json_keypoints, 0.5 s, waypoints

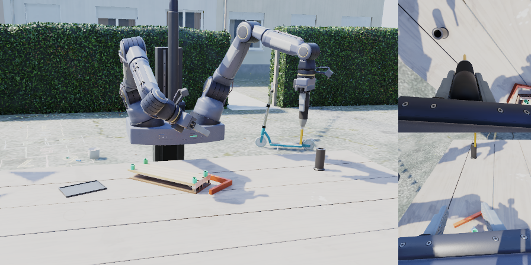R 550 -3 209, -22 82 -53, 97 25 0, 60. L 506 437 278, 1 -1 -100, 68 -73 1, 36. Base. Camera 1901 -369 538, -94 25 -23, 25 97 2
{"right": {"points": [575.7, -101.3, 272.8, 511.3, -12.8, 209.4, 588.5, 7.4, 209.5]}, "left": {"points": [505.1, 437.8, 398.2, 524.8, 416.7, 278.4, 486.8, 457.5, 278.0]}, "base": [0.0, 0.0, 0.000]}

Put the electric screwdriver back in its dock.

{"right": {"points": [575.7, -100.9, 272.9, 511.2, -12.5, 209.5, 588.5, 7.7, 209.4]}, "left": {"points": [483.4, 545.3, 393.1, 497.1, 531.1, 273.1, 470.2, 560.1, 273.1]}, "base": [0.0, 0.1, 0.000]}
